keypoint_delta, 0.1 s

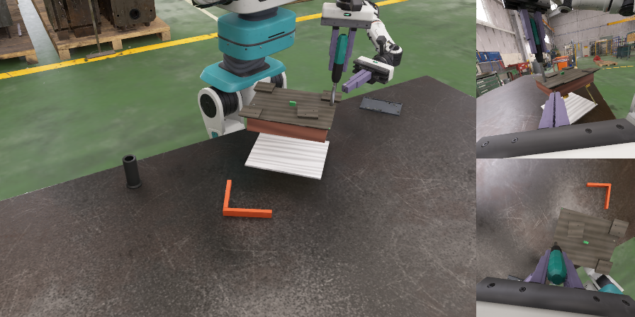R 282 491 1111, -2 100 0, -98 -2 19, 27. L 350 617 1224, -73 14 -66, -67 1 74, 2. Base. Camera 802, 0 59 81, 100 0 0

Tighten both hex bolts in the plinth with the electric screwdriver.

R506499498494499500513501496 L501500500502500496496500503 B500500500
